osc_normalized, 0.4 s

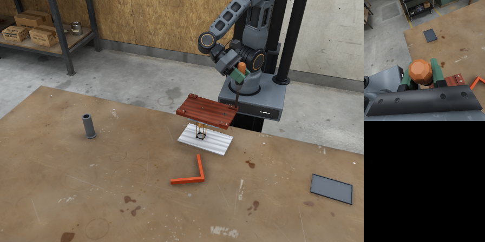R 342 13 334, 23 85 -48, 97 -26 0, 29. Base. Camera 1387 123 979, -72 -24 -65, -32 95 0

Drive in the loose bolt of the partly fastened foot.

[0.002, 0.002, 0.030, 0.001, 0.008, 0.069, 1.00, 0.000, 0.000, 0.000]
